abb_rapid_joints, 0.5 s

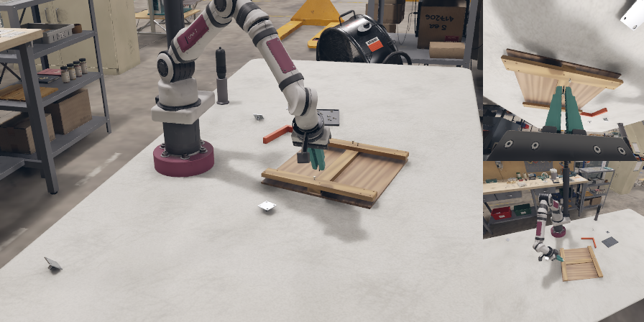R joints 30 47 91 13 74 -158, 400 -92 845, 5 55 -83, -100 8 -1, 6. Camera 624 -1317 1419, -30 86 -41, 95 31 -4
MoveAbsJ [30.1,46.5,91.2,13.4,73.7,-157.8], vmax, fine, tool0;
g_MoveTo 6.1;

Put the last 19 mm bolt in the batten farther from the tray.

MoveAbsJ [30.1,49.4,91.3,15.8,70.5,-159.1], vmax, fine, tool0;
g_MoveTo 0.0;
